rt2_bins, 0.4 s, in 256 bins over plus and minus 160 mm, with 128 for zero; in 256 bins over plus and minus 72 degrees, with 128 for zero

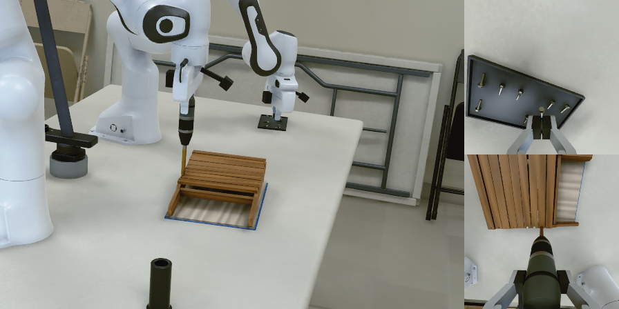R 332 -39 247, 0 1 -100, 11 -99 0, 37. L 432 686 37, -1 -4 -100, 51 -86 3, 2. Camera 830 -1692 751, -21 92 -34, 97 25 8

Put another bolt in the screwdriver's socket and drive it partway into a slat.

0 128 128 128 128 128 128 251 130 74 143 114 147 188 254
